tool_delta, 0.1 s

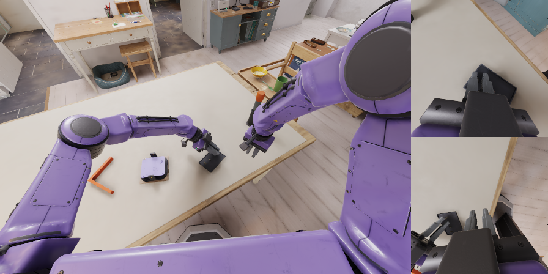R 195 540 320, 0 100 1, 77 0 -64, 16. L 51 621 373, 70 70 -17, -24 0 -97, 12. Base. Camera 652, 0 80 59, 100 0 0

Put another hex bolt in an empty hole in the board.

L497500505 B500500500
